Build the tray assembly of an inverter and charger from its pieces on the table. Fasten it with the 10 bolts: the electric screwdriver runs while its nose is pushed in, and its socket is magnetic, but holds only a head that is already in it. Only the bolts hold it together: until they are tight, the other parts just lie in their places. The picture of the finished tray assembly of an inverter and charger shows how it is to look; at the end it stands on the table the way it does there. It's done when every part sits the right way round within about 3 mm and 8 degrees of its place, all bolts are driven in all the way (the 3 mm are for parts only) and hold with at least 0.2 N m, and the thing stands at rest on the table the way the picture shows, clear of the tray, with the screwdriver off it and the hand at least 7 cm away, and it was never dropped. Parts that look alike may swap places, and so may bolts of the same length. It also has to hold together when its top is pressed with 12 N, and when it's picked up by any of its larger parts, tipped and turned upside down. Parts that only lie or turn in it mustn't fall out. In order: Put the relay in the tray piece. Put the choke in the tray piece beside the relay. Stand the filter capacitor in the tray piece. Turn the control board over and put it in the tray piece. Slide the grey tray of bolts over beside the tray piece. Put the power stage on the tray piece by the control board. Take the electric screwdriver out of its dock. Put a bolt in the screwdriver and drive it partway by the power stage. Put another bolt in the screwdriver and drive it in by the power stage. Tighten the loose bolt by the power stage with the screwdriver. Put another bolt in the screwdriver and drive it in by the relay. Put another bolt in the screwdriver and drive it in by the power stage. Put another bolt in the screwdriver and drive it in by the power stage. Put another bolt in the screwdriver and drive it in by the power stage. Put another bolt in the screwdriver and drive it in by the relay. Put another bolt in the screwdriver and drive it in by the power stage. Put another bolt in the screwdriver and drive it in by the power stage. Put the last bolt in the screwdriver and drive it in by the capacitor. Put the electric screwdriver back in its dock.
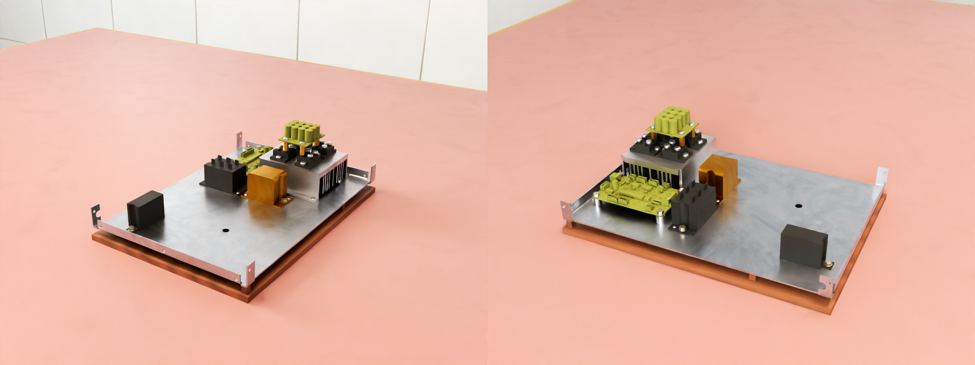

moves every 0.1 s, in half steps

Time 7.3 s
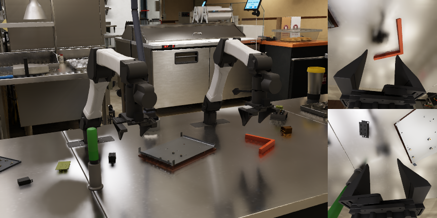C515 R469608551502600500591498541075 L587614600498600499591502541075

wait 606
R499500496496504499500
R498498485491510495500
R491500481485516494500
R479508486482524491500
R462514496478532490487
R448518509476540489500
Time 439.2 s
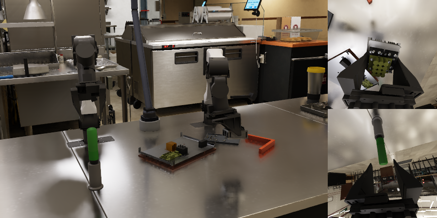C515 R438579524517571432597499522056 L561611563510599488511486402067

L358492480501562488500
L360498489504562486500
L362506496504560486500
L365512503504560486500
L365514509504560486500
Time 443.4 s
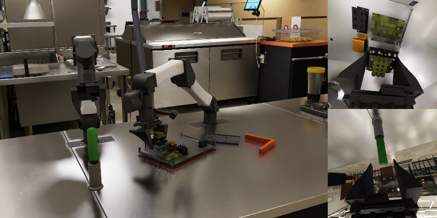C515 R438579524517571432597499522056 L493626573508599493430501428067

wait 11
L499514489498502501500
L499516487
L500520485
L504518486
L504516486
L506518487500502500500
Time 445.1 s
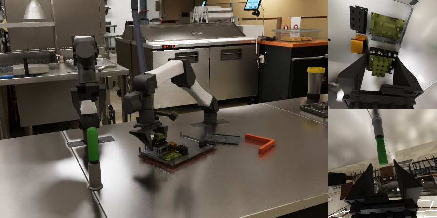C515 R438579524517571432597499522056 L493628572508599493430500428067

hold
hold
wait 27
L499512487
L500514485498502501500
L500518485
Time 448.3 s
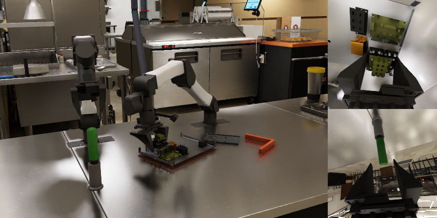C515 R438579524517571432597499522056 L494629572508599493430501428067

L500520485
L501522488
L501520490
L498516491
hold
L496512493
hold
L494512492
L493512494
hold
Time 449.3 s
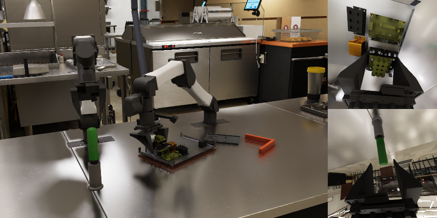C515 R438579524517571432597499522056 L493630572508599492430500428067

hold
L497514497502500499500
L501520502504500499500
L504530509509500498500
L504540516511500497500
L504544518514500495500
hold
L504544518
hold
hold
hold
hold
hold
hold
hold
hold
hold
hold
hold
hold
hold
hold
hold
hold
hold
hold
hold
hold
hold
hold
hold
hold
hold
hold
hold
hold
hold
hold
hold
hold
hold
hold
hold
hold
hold
hold
hold
hold
hold
hold
hold
hold
hold
hold
hold
hold
hold
L504540516511500497500
L502506499501500498500
L501464480487500501500
L507484481490498497500
L513524491500498494500
L516546500506498491500
L517560507511498491500
L517572513515498492500
L518582519519498491500
L517584521
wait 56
L518580519
L513538506507498498500
L508478488491498504500
L509488488493498504500
L513530497502498499500
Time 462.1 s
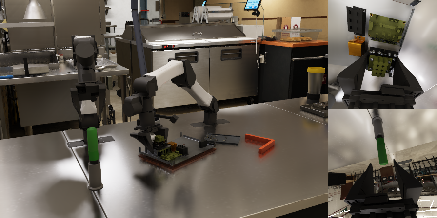C515 R438579524517571432597499522056 L494630572508599492430500428067

L510548501507498498500
L506552500511498499500
L505546504510498501500
L508532510512498503500
L502528517
L494528521512502503500
L490544522512502501500
L486566521515502498500
L491574516517500498500
L502576509517498498500
L509580511519496497500
L514586516520496495500
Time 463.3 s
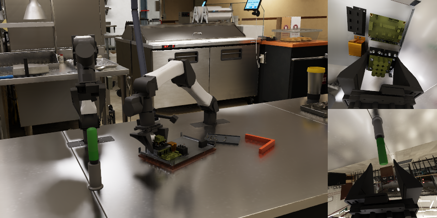C515 R438579524517571432597499522056 L493630572508599492430500429067

L512566518517496498500
L509536513512496501500
L500524515510498503500
L493524519510502503500
L488540520512502501500
L487564519515502500500
L492572512515500498500
L502572507515498498500
L507556506515496500500
L506534508510496503500
L506526510509498505500
L506524510
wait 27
L502512509506498500500
L500494506503498497500
L501482504500498494500
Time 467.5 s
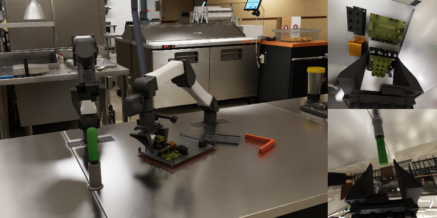C515 R438579524517571432597499522056 L493630572508599493430500428067

L499472504498498493500
L496468499493498494500
L495470496
L498474491491500495500
L507472481488500499500
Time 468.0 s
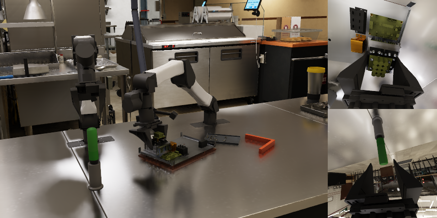C515 R438579524517571432597499522056 L492626572507599491430499428067

L514472479488500499500
L515466481485500500500
L511464482
L509458482
L506450479
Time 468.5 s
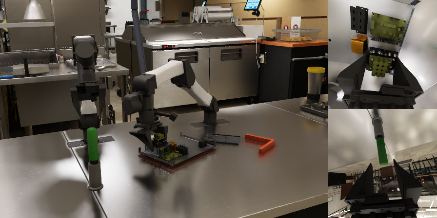C515 R438579524517571432597499522056 L493628573509599493430501428067

L502448476482500505500
hold
hold
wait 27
L506450479
L509454475482502504500
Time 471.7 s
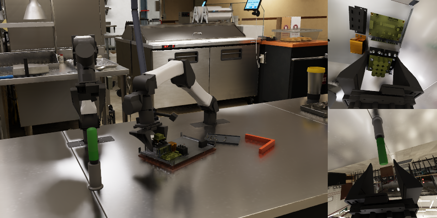C515 R438579524517571432597499522056 L493628572508599492430500428067

L509456475
L511456476
L511454474
hold
L507448473
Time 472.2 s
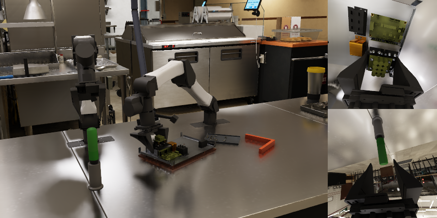C515 R438579524517571432597499522056 L494629572508599492430500428067

L505448474
L505450474
L504452476
L506452477
L506454477
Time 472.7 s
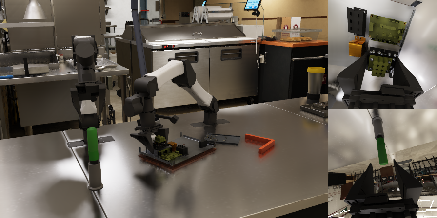C515 R438579524517571432597499522056 L494630572508599492430500428067

L506452477
L506452477484500504500
hold
L506458479487500503500
L502484492496500501500
L498512506504500499500
L499528512509500498500
L502540517513500497500
L502540517
L502540517
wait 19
L504538516
hold
hold
hold
hold
hold
hold
hold
hold
hold
L503534513
L500516506504500499500
L498502501502500501500
L498500501499500502500
L498500499499500502514
L498502501499500502506
hold
